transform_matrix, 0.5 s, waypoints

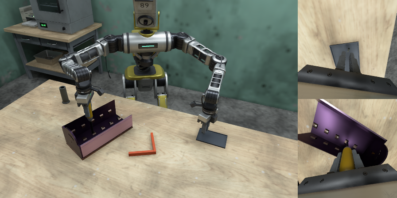R 500 -338 162, 0 0 -100, 98 -17 0, 31. L 562 246 38, 1 0 -100, -62 78 -1, 13. Base. Camera 1357 -155 824, -81 11 -58, 13 99 1
right matrix: 0.173 0.985 0.002 0.500 0.985 -0.173 -0.003 -0.338 -0.003 0.003 -1.000 0.162; gripper: 0.031
left matrix: -0.784 -0.620 0.007 0.562 -0.620 0.784 -0.005 0.246 -0.003 -0.008 -1.000 0.038; gripper: 0.013
base: 0.000 0.000 0.000

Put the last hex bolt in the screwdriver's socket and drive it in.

right matrix: 0.173 0.985 -0.001 0.500 0.985 -0.173 -0.001 -0.338 -0.001 0.000 -1.000 0.154; gripper: 0.000
left matrix: -0.785 -0.620 0.006 0.563 -0.620 0.785 -0.004 0.246 -0.003 -0.007 -1.000 0.037
